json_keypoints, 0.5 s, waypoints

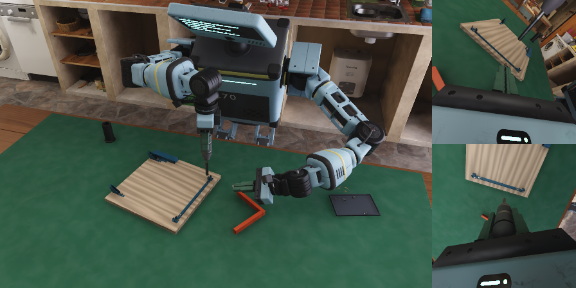R 514 -11 253, 0 -4 -100, -96 -27 1, 35. L 517 95 86, -1 -94 -34, -92 -13 36, 2. Base. Camera 1317 261 889, -76 -23 -60, -27 96 -1
{"right": {"points": [513.8, -6.1, 372.9, 540.8, -3.3, 252.8, 487.8, -18.0, 253.2]}, "left": {"points": [517.7, 208.0, 126.8, 506.9, 94.0, 89.5, 527.0, 96.7, 81.7]}, "base": [0.0, 0.0, 0.000]}

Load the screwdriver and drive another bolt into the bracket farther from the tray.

{"right": {"points": [513.6, -6.2, 374.0, 535.8, -4.7, 254.0, 492.2, -16.8, 254.3]}, "left": {"points": [510.3, 136.9, 108.9, 499.5, 19.9, 82.4, 519.5, 19.9, 82.0]}}
